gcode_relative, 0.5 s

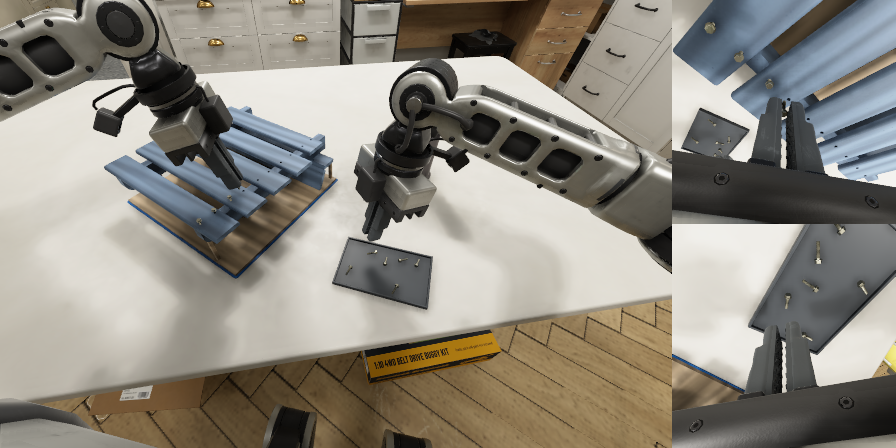R 410 14 61, -12 16 -98, -79 -61 0, 6. L 420 235 123, 7 -26 -96, 97 26 0, 6. Base. Head 11 49. Camera 117 15 405, 65 13 -75, 19 -98 0

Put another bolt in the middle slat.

T1 G91 G1 X-6.3 Y2.2 Z-12.6 A6.4 B4.7 C-15.9 S7.8
T2 G91 G1 X0.0 Y0.0 Z0.0 A0.0 B0.0 C0.0 S0.2
